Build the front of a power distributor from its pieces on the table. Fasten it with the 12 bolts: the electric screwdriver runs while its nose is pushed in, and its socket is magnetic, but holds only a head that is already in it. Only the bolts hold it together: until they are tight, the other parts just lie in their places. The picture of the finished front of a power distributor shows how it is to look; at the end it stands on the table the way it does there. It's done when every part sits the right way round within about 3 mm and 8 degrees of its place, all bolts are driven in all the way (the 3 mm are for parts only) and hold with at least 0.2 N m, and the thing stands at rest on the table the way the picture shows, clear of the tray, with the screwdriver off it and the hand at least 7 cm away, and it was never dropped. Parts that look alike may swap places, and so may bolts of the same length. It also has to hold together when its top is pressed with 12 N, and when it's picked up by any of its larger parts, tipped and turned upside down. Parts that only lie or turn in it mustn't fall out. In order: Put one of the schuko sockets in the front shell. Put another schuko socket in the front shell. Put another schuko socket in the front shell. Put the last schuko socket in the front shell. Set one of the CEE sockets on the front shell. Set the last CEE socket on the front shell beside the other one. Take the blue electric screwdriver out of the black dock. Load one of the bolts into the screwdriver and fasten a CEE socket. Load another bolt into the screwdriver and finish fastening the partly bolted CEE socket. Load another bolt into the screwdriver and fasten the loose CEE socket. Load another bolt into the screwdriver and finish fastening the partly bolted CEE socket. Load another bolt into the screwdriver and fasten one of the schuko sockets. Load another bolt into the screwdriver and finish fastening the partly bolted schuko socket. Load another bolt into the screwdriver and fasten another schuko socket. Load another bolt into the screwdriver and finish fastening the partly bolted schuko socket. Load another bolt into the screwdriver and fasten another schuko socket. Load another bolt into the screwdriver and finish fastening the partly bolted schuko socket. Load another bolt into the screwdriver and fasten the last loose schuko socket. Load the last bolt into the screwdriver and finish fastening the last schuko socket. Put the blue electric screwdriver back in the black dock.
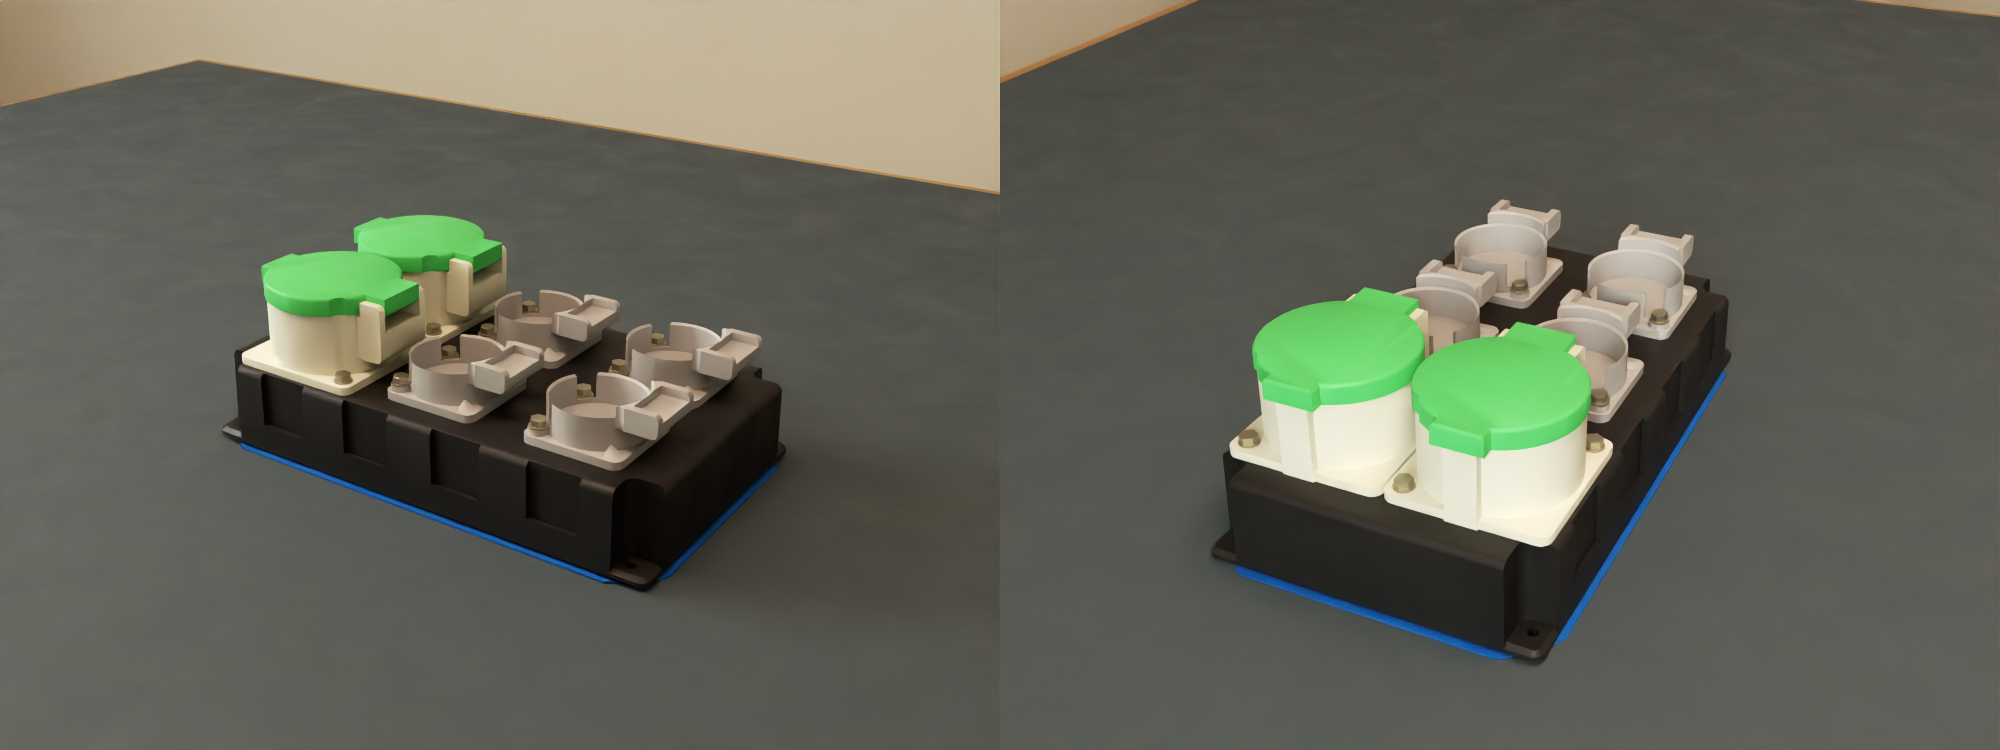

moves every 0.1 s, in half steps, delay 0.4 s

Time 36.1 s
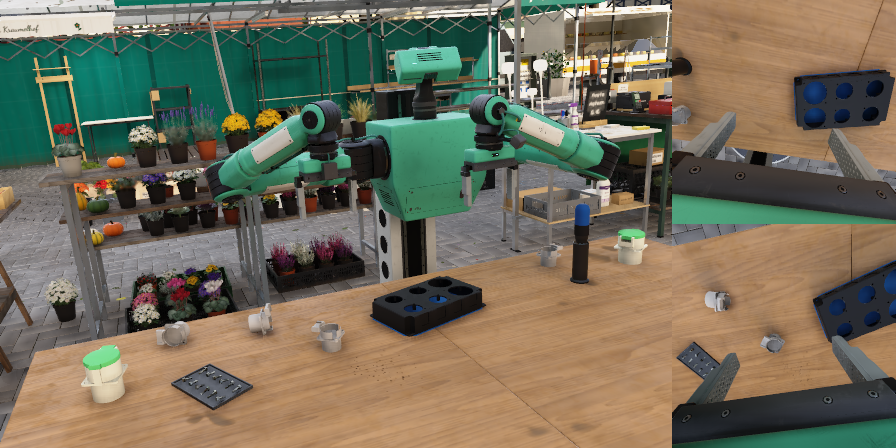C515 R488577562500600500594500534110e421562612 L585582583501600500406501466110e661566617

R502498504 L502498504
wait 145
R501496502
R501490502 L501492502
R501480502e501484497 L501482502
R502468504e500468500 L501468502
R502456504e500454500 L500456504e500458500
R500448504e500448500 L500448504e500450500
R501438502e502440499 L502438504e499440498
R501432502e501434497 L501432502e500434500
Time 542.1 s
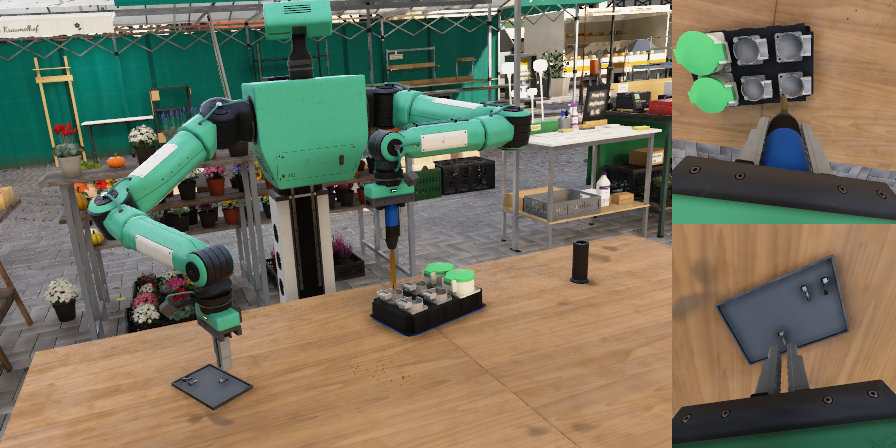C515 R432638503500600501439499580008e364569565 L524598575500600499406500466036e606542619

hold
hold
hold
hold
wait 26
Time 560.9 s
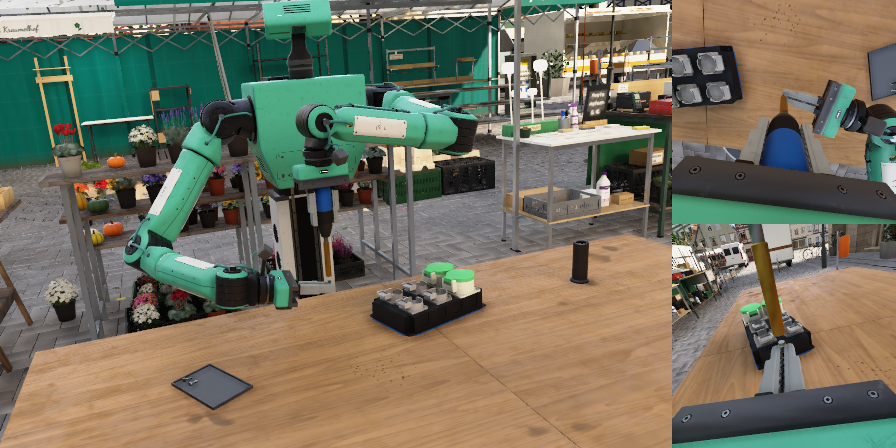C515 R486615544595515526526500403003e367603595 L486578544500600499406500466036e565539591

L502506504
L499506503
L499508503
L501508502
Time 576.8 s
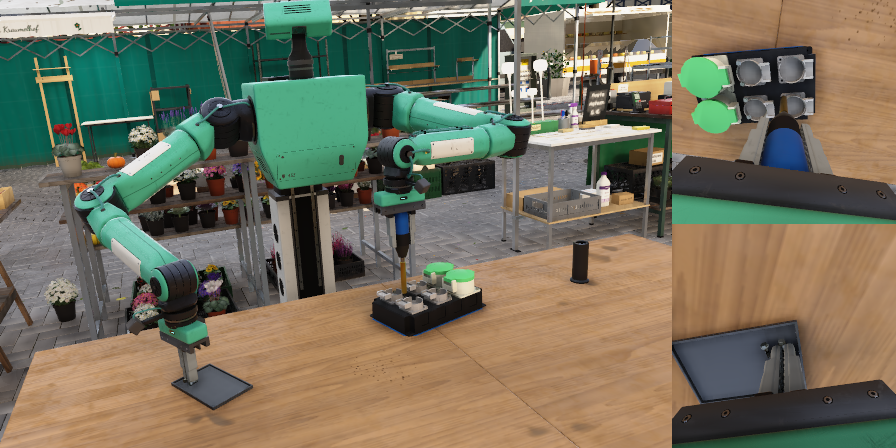C515 R413646506501600500425500566003e352567574 L530601568501600499406501466036e606548621

L500504504
L500510504
L499510503
L499512503
hold
L501508502
hold
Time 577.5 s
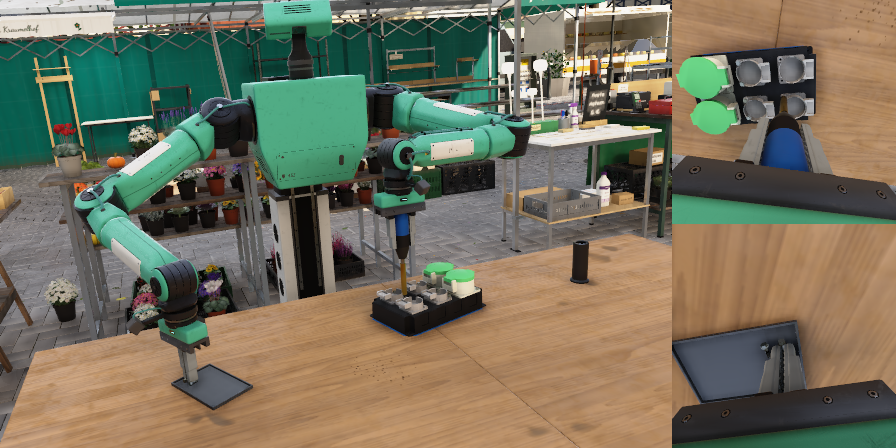C515 R413646506501600500425500566003e352567574 L530602568501600498406501466036e606548621

L501508502
L502508504
hold
L502508504
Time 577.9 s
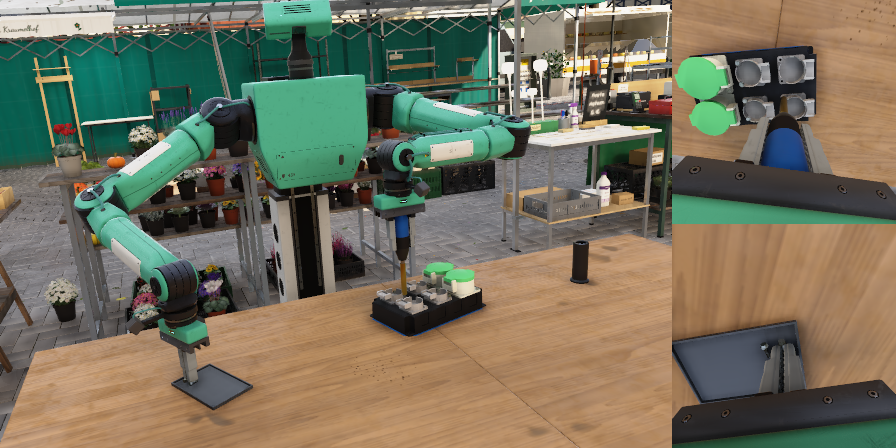C515 R413646506501600500425500566003e352567573 L530603568502600498406501466036e605549621

L502508504
hold
L500508504
L499508503
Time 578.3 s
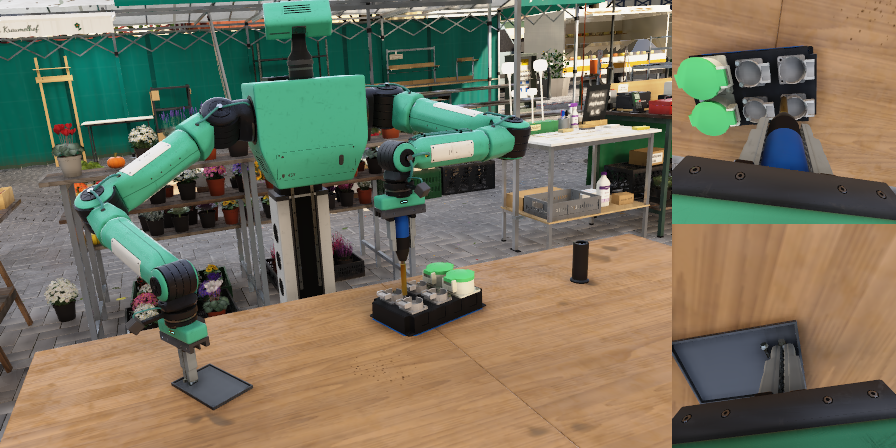C515 R413646506501600500425500566003e352567573 L530603568501600498406501466036e606549621

L499508503
hold
L499508503
L498508501
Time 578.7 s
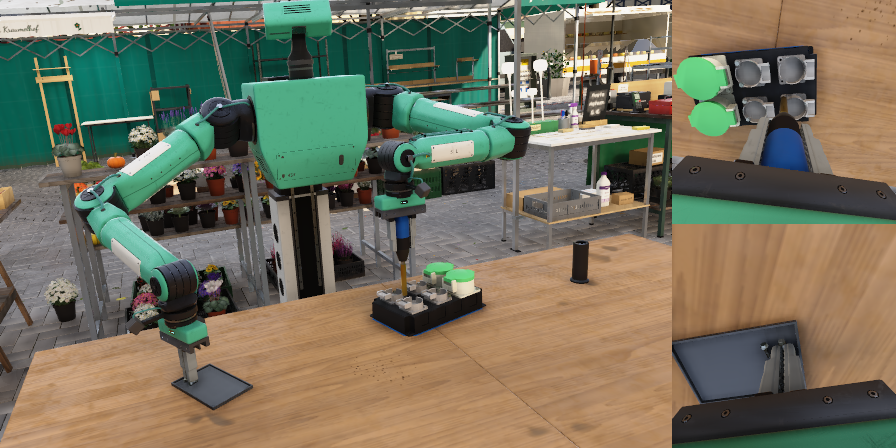C515 R413646506501600500425500566003e352567573 L530603568501600498406500466036e606549621

L498508501
L498508501
hold
L498508501
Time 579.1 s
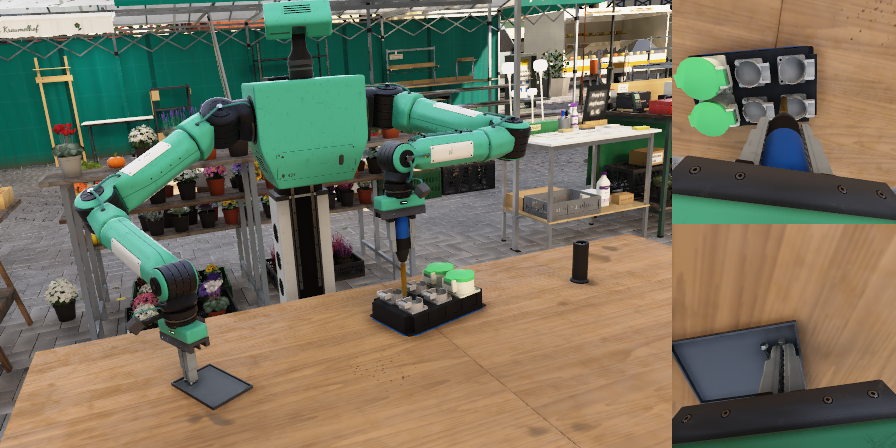C515 R413646506501600500425500566003e352567573 L530604568502600498406501466036e605549621

L499508503
L499508503
L500508504
L502508504
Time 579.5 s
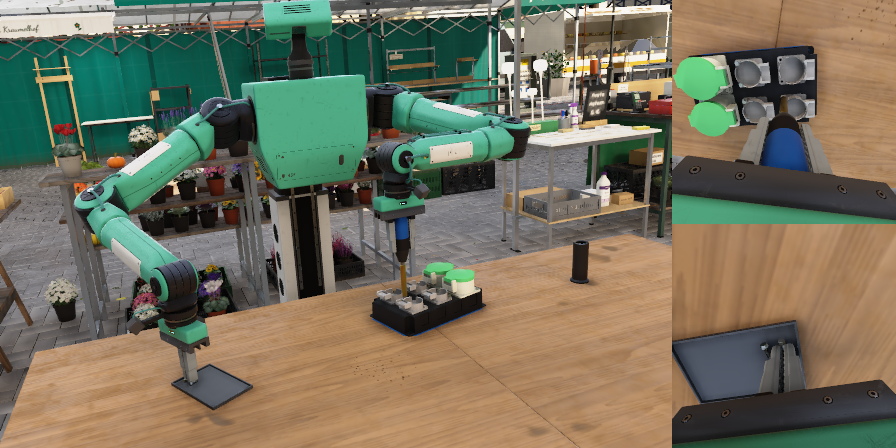C515 R413646506500600500425500566003e352567573 L529604568502600499406502466036e605549620

hold
L501508502
L499508503
L499508503
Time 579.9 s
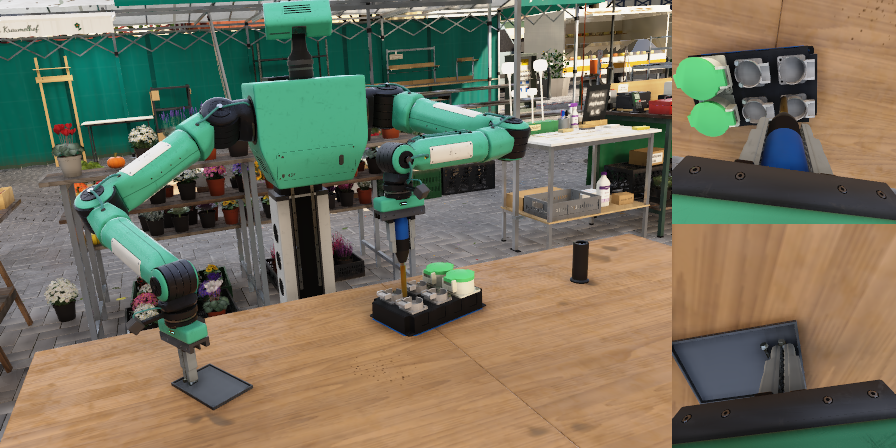C515 R413646506501600500425500566003e352567573 L529604568502600499406501466036e605549621

hold
L499510503
hold
L499508503
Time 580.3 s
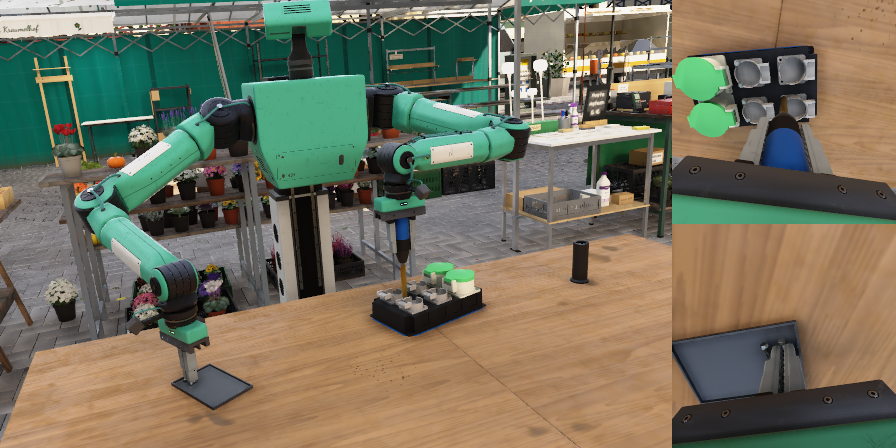C515 R413646506501600500425500566003e352567573 L530604568502600499406501466036e605550621

hold
hold
hold
hold
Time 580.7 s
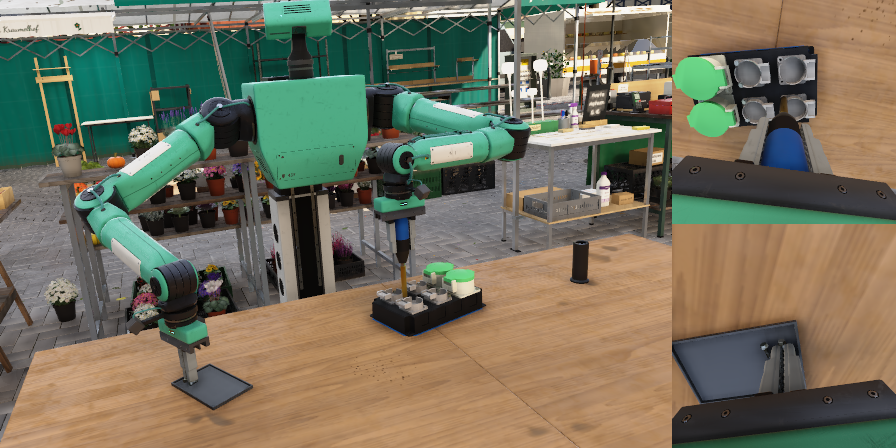C515 R413646506501600500425500566003e352567573 L530604568502600498406501466036e605550621

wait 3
Le457662533
hold
hold
L504510503
hold
hold
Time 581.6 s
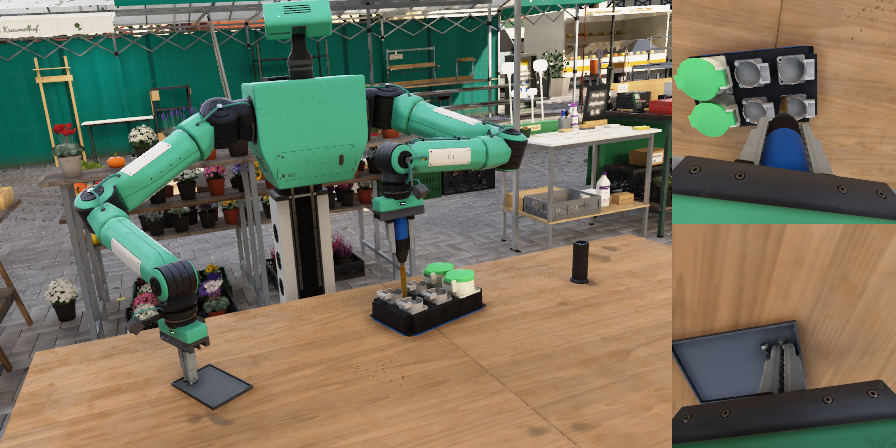C515 R413646506501600500425500566003e352567573 L529604568504600498406503467036e603556621

hold
hold
hold
hold
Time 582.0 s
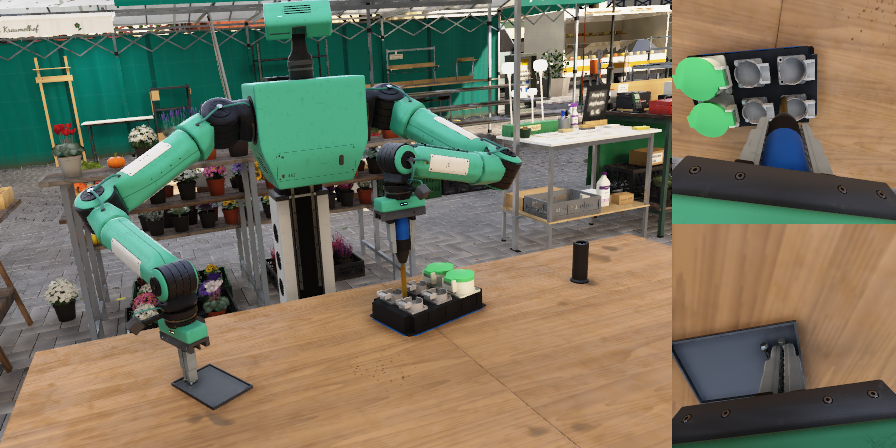C515 R413646506501600500425500566003e352567573 L530604568502600498406501466036e600569625

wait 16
R501498502 L499508503
R501486502 L500496504e506486499
R504468503 L500480504e513462491
R522456511501486493500 L496464502e514446483
R545454523502468483500 L487448498e504442475
R562462534502452474500 L465442487e486436455
R571474538500442468500 L444446474e466436439
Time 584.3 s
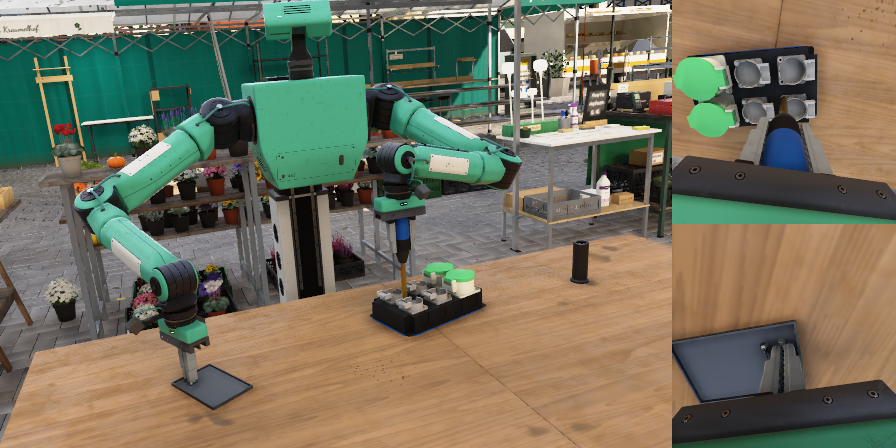C515 R413646507500600500425500566003e352567573 L530604568502600498406501466036e600568624

R571484538498436463500 L428450460
R568484536494436460500 L420452455e434466431
R566486537490438457500 L418458456e434450434
R563484536486440458500 L419456458e432444439
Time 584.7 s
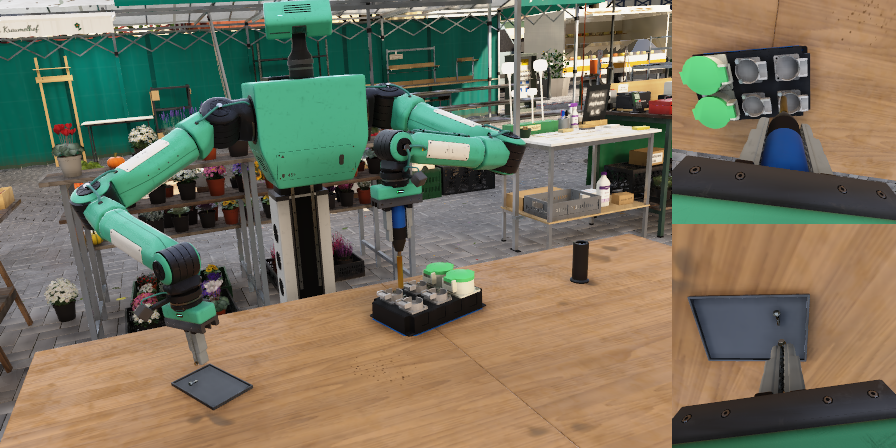C515 R420637510511599502414508550003e350564574 L526595566501600499406500466036e601557619

R562482534481440458500 L421456457499500503500
R562482534478442455500 L420460459
R561484532475444454500 L425462459
R559482532470448455500 L432466464
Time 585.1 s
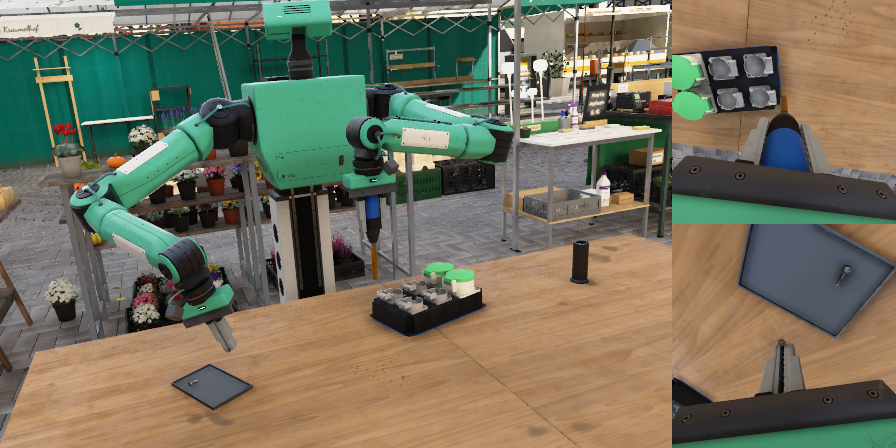C515 R435634517535593509406534507003e349566576 L510587557501600499406501466036e589547605

R559482532468450454500 L451480474
R560482533464454451500 L472494486e467490486
R560480533459456452500 L491506496
R560478533458460453500 L498508501
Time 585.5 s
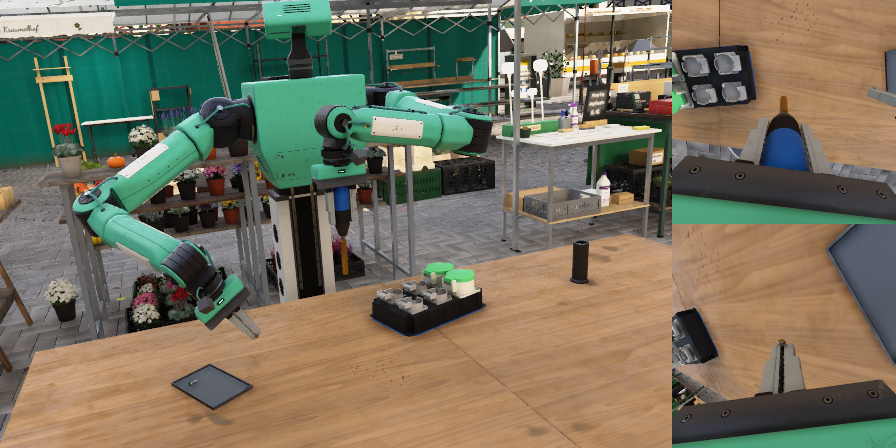C515 R447631524558580515428559464003e349570579 L494579548500600500406500466036e573540594

R561478532457464451500 L502506504
R561480532454466450500
R562478534451470449500
R565476535450474450500
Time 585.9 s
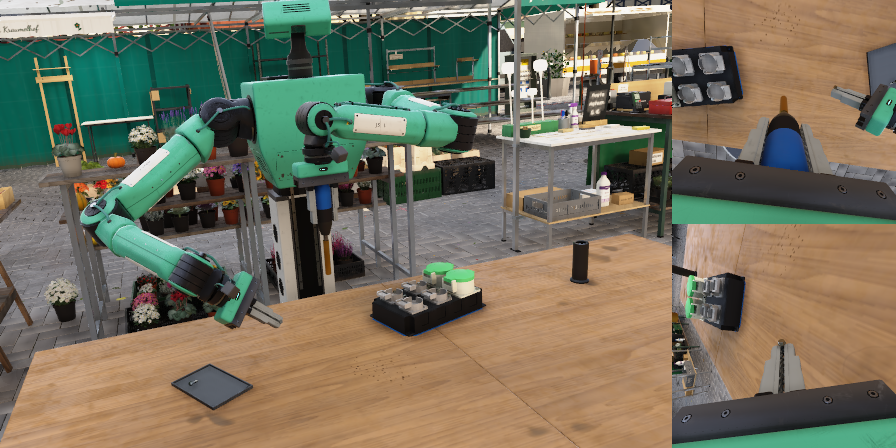C515 R459628530576562520467563429003e351578582 L486577544500600499406500466036e565538591

R570474539450480450500
R572472540451484452500
R554468532465490465500
R531464519480496481500
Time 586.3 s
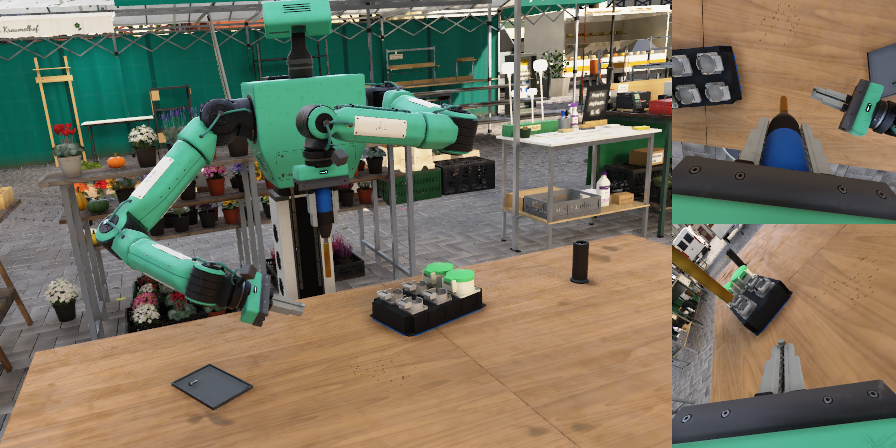C515 R472624536589539524507540409003e357589588 L486578544500600499406500466036e565538591

R512474509492498493500
hold
R501496502
hold
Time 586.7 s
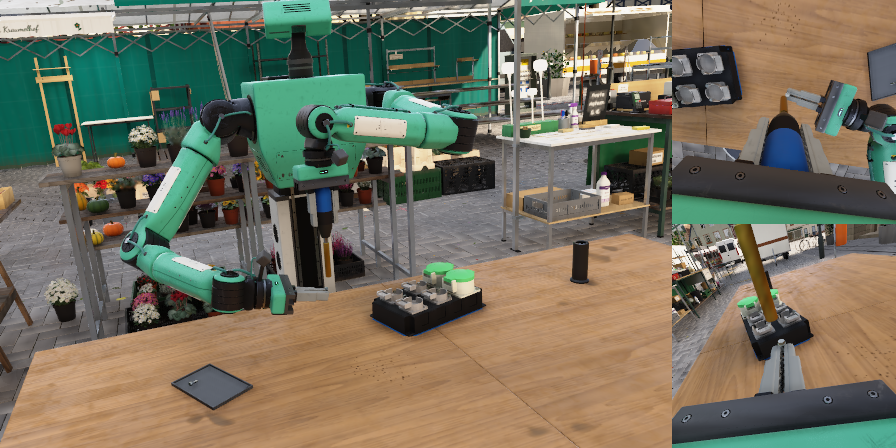C515 R485618543595517525525504403003e366601594 L486578544500600499406500466036e565538591

R501498502
hold
hold
hold
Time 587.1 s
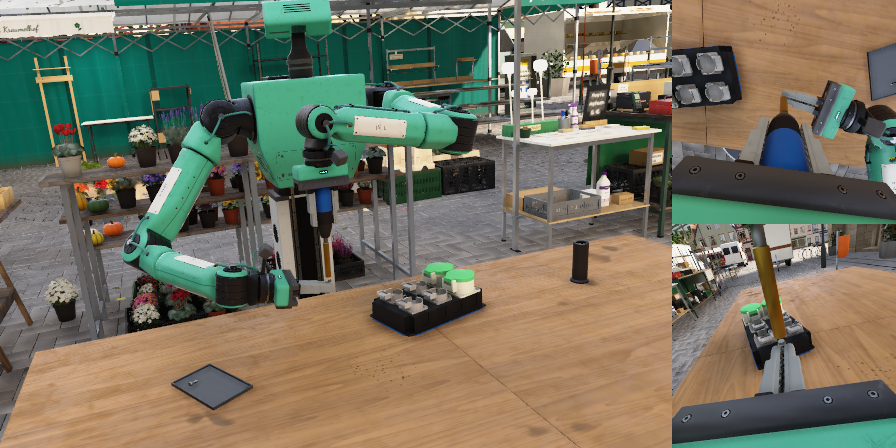C515 R487615544595515525526500403003e367602594 L486578544500600499406500466036e565538591

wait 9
L502498504
L504502503
L505508504
L505508504
L503508505
L502506504
L501508502
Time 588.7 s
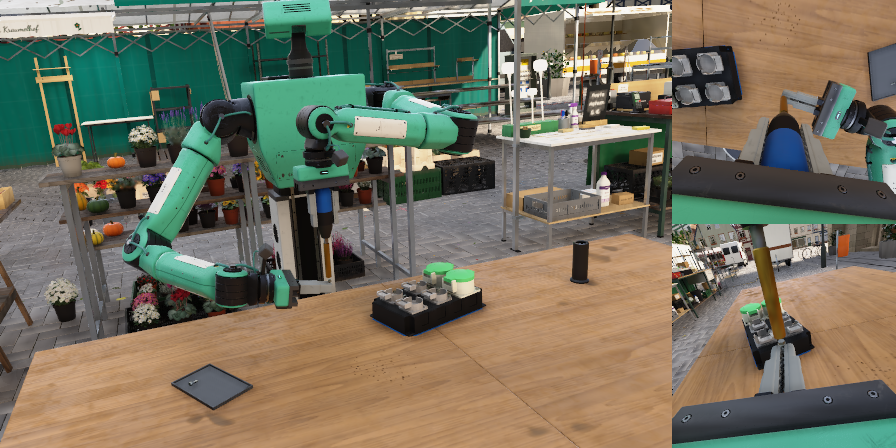C515 R487615544595515525526500403003e367602594 L487579544500600499406500466036e565539591

L501508502
hold
L499504503
hold
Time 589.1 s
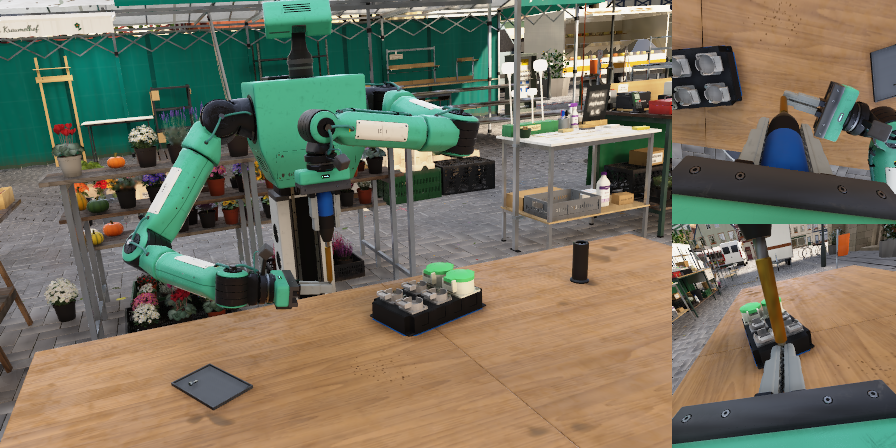C515 R487615544595516525526500403003e367602594 L487581544500600499406500466036e566540591

L499502503
L499502503
hold
L500502504
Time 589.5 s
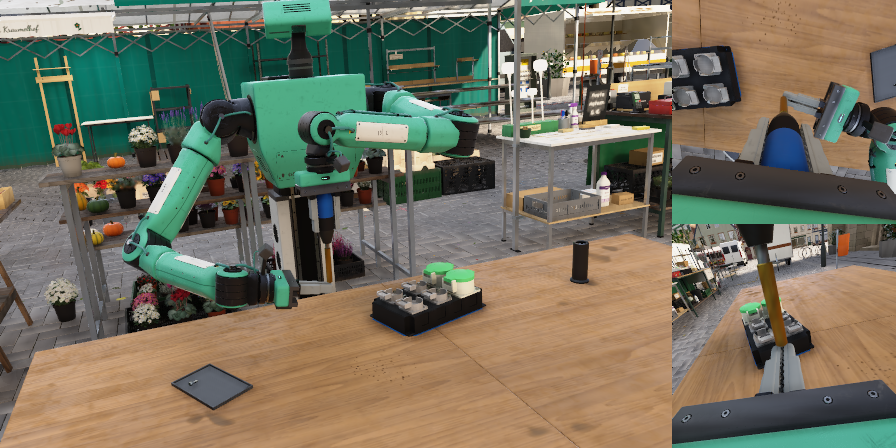C515 R487615544595516525526500403002e367601594 L487582544500600499406499466036e566540591

hold
L502502504
hold
L502500504
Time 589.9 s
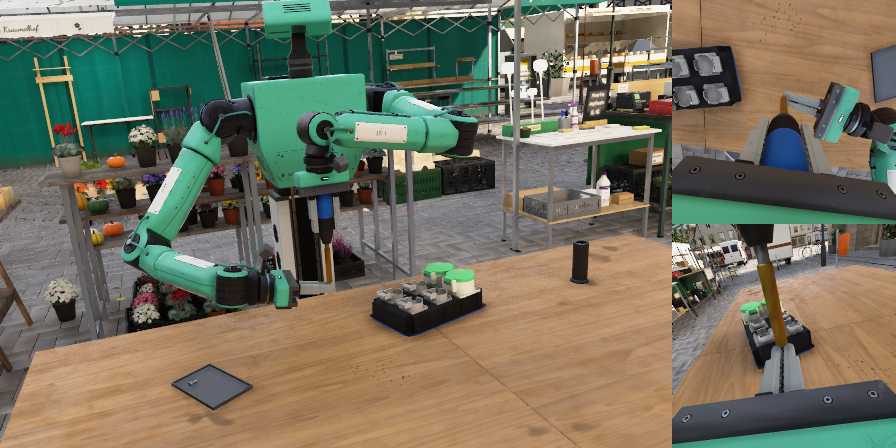C515 R487615544595516525526500403002e367601594 L487582544500600499406500466036e565540591

hold
hold
hold
hold
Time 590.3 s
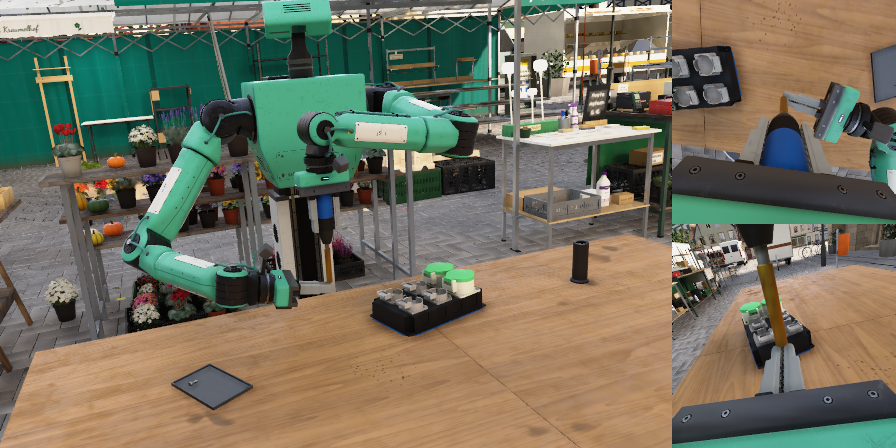C515 R487615544595516525526500403002e367601594 L487582544500600499406500466036e566540591

hold
hold
hold
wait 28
R501496502499500498514
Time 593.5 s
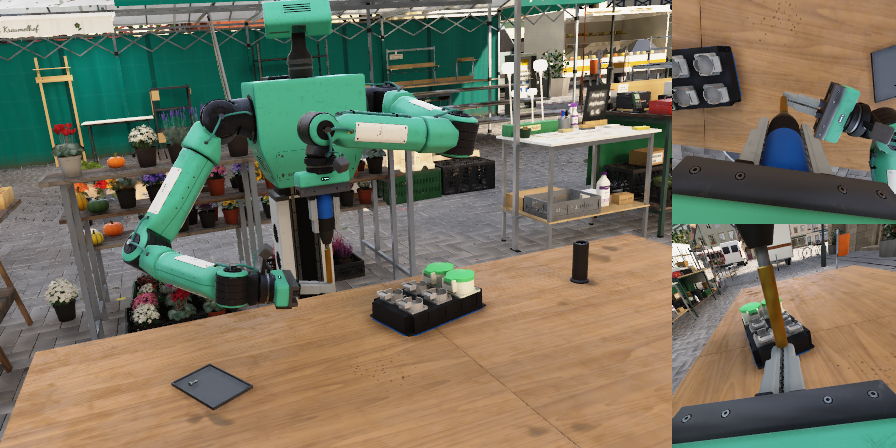C515 R487615544595516526526500403002e367601594 L487582544500600499406500466036e566540591

R501496502499500498511
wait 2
R496500502 L502490504
R483498498 L502476504
R465498490506502506500 L505458504
R447504479522506522500 L513440507e508466498
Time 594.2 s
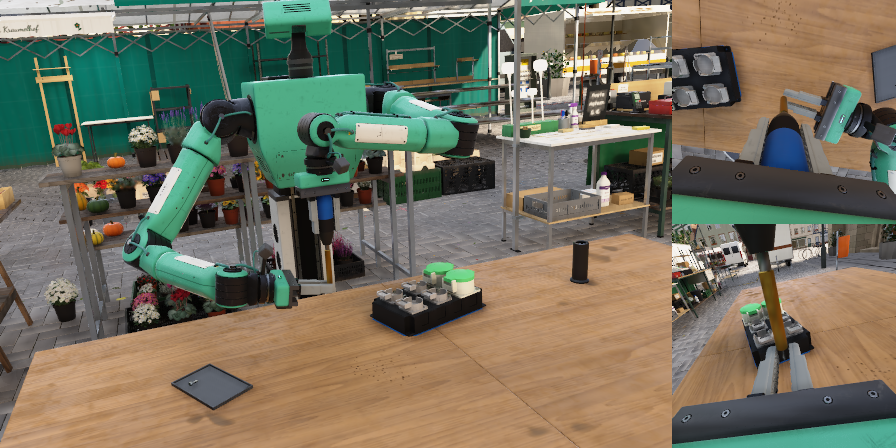C515 R487615544595515526526499403013e367602594 L487582544500600499406500466036e566541591

R437512469535510538500 L527428512e524438503
R434516463542516547500e455434461 L547420520e542428513
R437516464546520550496 L566422525e557430525
R440516467545524553500e472426465 L584440531
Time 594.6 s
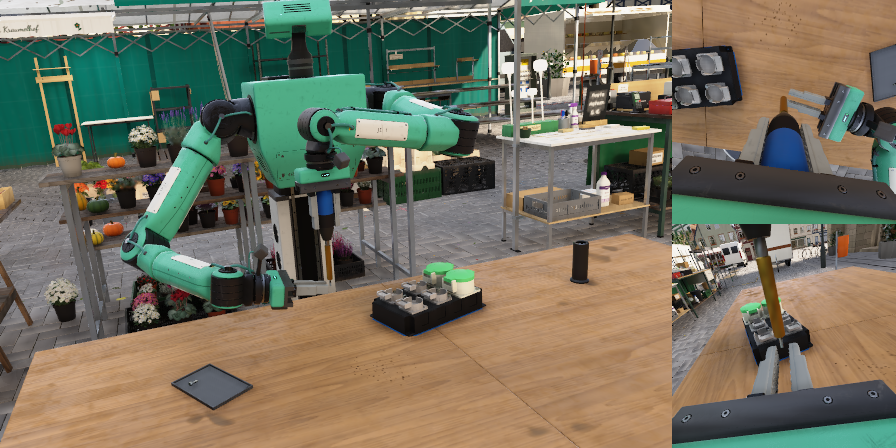C515 R483615543595516525525501403013e365600595 L487579544500600499406500466036e566539591

R444522469545528553500 L594466537502502499500e578458546
R443520467542534552500 L598488537e583464555
R442514466539536549500 L598496533
R445516471536540549500 L593526536
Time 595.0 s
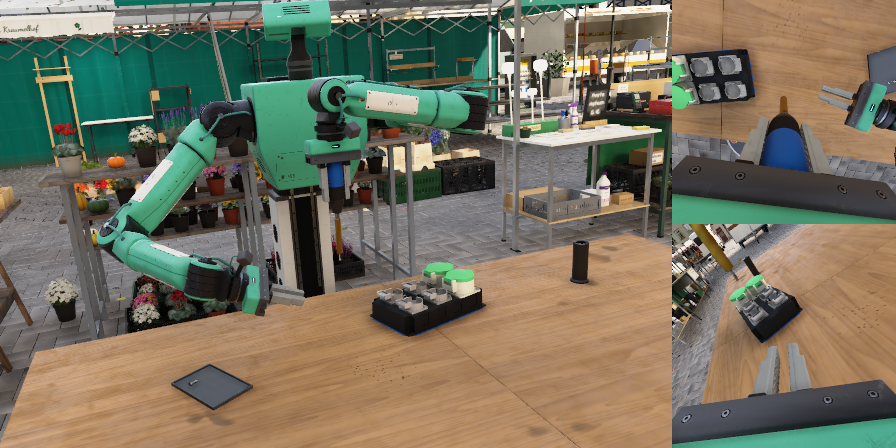C515 R469618535590538523510535407008e355587588 L495564547500600499406500466036e574526594

R448516472534544550500 L584548531
R447514470532546549500 L566568525e552536544
R446514468529548548500 L550582520
R444514469524552548500 L538592515
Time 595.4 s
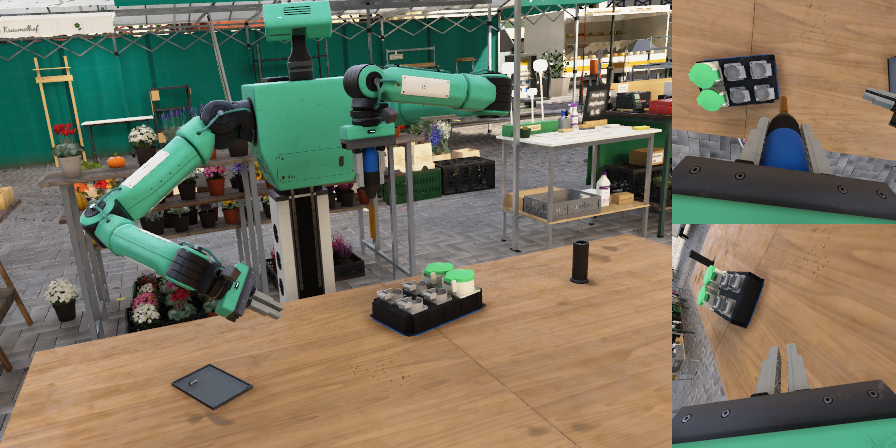C515 R457623528576562520473558424008e349576582 L515561554500600499406500467036e592520605

R444516469521554546500 L532594512
R443512467515556544500 L525580509
R442512466514558545500 L516566509
R438512466510560543500 L507548508e503520505
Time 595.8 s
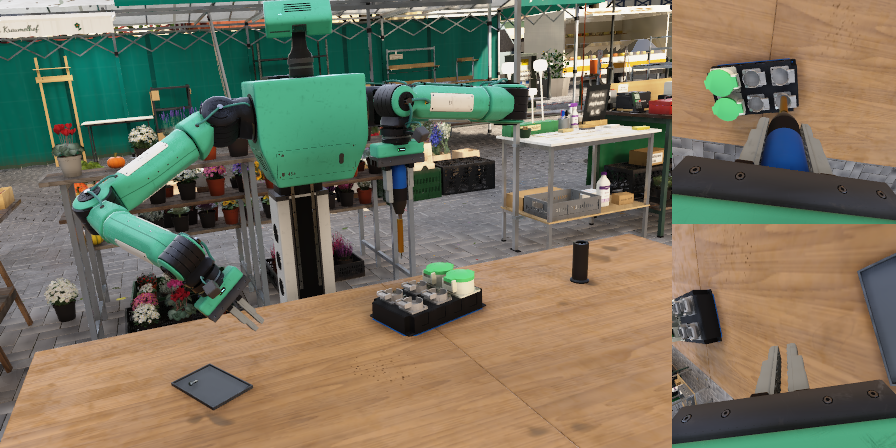C515 R446626521557581515432556453008e349567577 L529574558500600499406500467036e603527615

R434512463504562541500 L503532505
R429514462502560540500 L499512503
R433514462499556535500
R448522472497542527500
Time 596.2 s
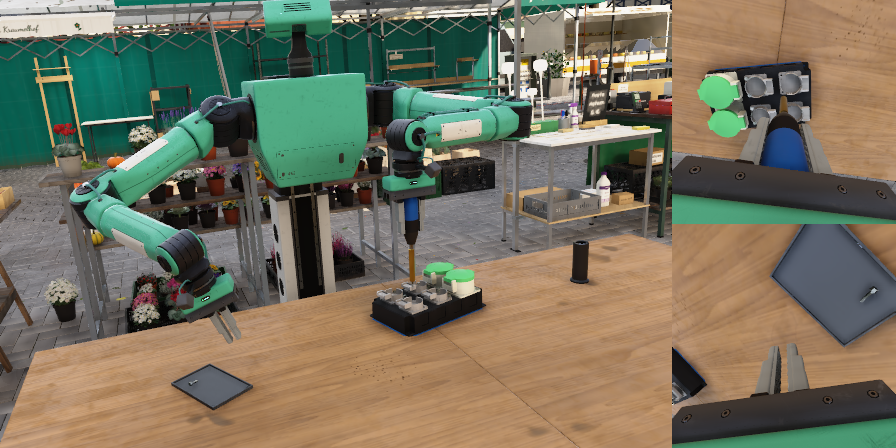C515 R434630514532594508406533493008e350564574 L535592560500600500406500467036e606537619

R467524482496526518500 L502496504
R484524493
R496518502
hold
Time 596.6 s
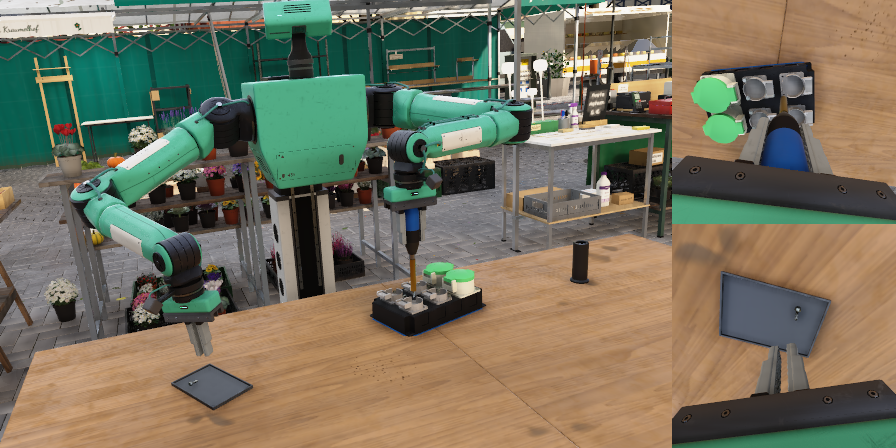C515 R420633506508600502406506535008e352563571 L535597560501600500406500467036e607539620

R502500504
R501498502
hold
hold
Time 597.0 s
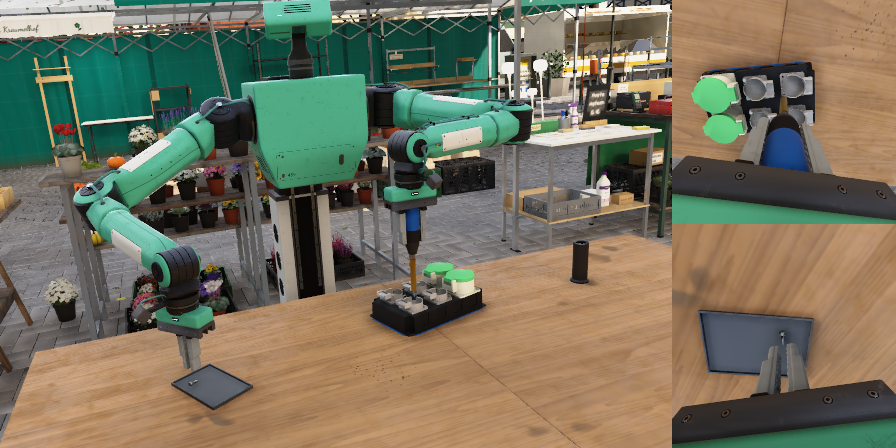C515 R415638503500600500411500545008e354564571 L535597561501600500406500467036e607539620

hold
hold
hold
hold
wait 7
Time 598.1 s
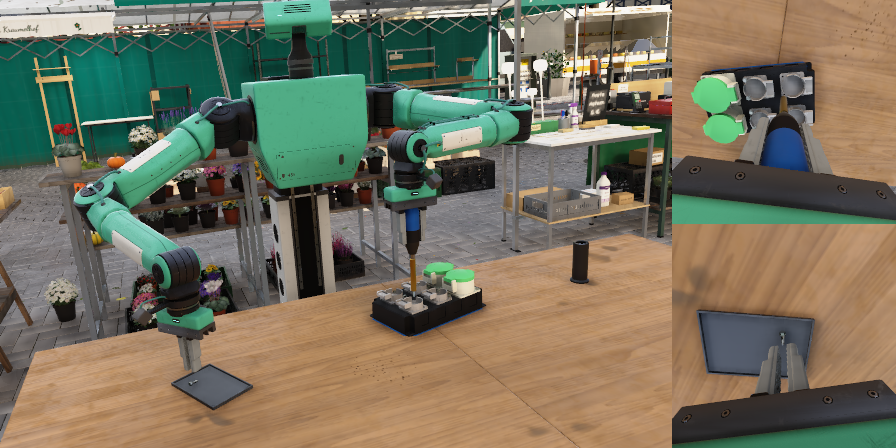C515 R416638503500600500411500545008e354564571 L535597561501600500406500467036e607539620

hold
hold
hold
hold
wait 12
